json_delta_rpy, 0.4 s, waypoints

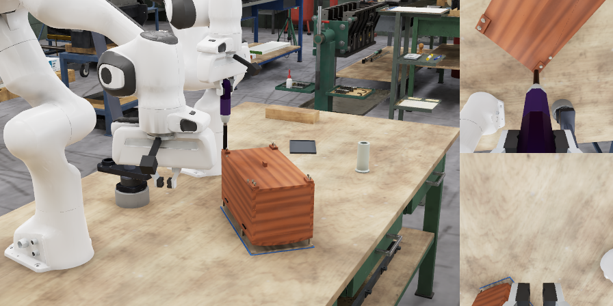R 440 -460 299, 0 0 -100, -96 -29 0, 11. L 268 89 352, -1 0 -100, -12 -99 0, 28. Camera 1131 -1455 757, -46 83 -32, 88 48 -1

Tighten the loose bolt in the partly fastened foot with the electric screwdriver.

{"right": {"position": {"x": -0.1, "y": -0.1, "z": 0.0}}, "left": {"position": {"x": -0.1, "y": 0.3, "z": -3.5}, "rotation": {"roll": -0.2, "pitch": -0.2, "yaw": 0.0}, "grip": 0.22}}
